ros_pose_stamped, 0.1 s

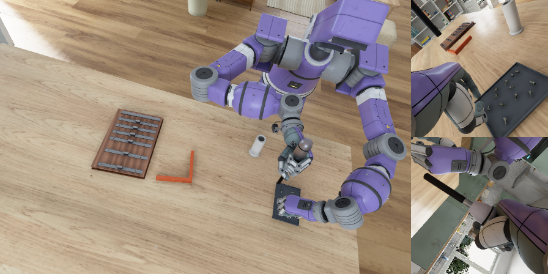R 621 -62 287, 90 -42 -11, 41 91 -8, 0, tips 35 62 104, 20 36 70, 6 35 70, -9 32 65. L 601 45 38, -1 -3 -100, 23 97 -3, 1, tips 18 -35 106, 19 -58 108, 7 -44 74, -10 -40 66. Base. Camera 1021 -255 902, -59 -5 -81, -26 96 13
right_pose: {position: {x: 0.6208, y: -0.0617, z: 0.2866}, orientation: {x: 0.134, y: 0.733, z: -0.169, w: 0.645}}
right_gripper: {position: 0.0000}
right_thumb: {thumb_x: 0.0348, thumb_y: 0.0616, thumb_z: 0.1038}
right_index: {index_x: 0.0196, index_y: 0.0356, index_z: 0.0699}
right_middle: {middle_x: 0.0055, middle_y: 0.0355, middle_z: 0.0696}
right_ring: {ring_x: -0.0092, ring_y: 0.0318, ring_z: 0.0649}
left_pose: {position: {x: 0.6013, y: 0.0447, z: 0.0384}, orientation: {x: -0.114, y: -0.993, z: 0.015, w: 0.003}}
left_gripper: {position: 0.0011}
left_thumb: {thumb_x: 0.0176, thumb_y: -0.0351, thumb_z: 0.1063}
left_index: {index_x: 0.0185, index_y: -0.0585, index_z: 0.1079}
left_middle: {middle_x: 0.0067, middle_y: -0.0439, middle_z: 0.0739}
left_ring: {ring_x: -0.0097, ring_y: -0.0402, ring_z: 0.0658}
base: {forward: 0.0000, left: 0.0000, turn_left: 0.000}

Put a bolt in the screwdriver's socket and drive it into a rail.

right_pose: {position: {x: 0.6211, y: -0.0838, z: 0.2944}, orientation: {x: 0.134, y: 0.735, z: -0.169, w: 0.643}}
right_thumb: {thumb_x: 0.0339, thumb_y: 0.0645, thumb_z: 0.1022}
right_index: {index_x: 0.0206, index_y: 0.0476, index_z: 0.0598}
right_middle: {middle_x: 0.0057, middle_y: 0.0416, middle_z: 0.0547}
right_ring: {ring_x: -0.0094, ring_y: 0.0407, ring_z: 0.0518}
left_pose: {position: {x: 0.5957, y: 0.0407, z: 0.0308}, orientation: {x: -0.207, y: -0.978, z: 0.021, w: 0.005}}
left_gripper: {position: 0.0015}
left_thumb: {thumb_x: 0.0175, thumb_y: -0.0344, thumb_z: 0.1068}
left_index: {index_x: 0.0185, index_y: -0.0585, index_z: 0.1080}
left_middle: {middle_x: 0.0066, middle_y: -0.0440, middle_z: 0.0741}
left_ring: {ring_x: -0.0097, ring_y: -0.0402, ring_z: 0.0659}
base: {forward: -0.0001, left: -0.0001, turn_left: 0.000}
